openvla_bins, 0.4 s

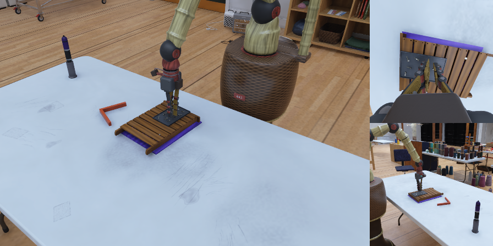R -57 -48 1366, -1 82 57, -47 50 -73, 11. Base. Camera 828, 0 -82 -58

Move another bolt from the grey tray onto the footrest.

135 131 142 128 127 128 21 128 128 128
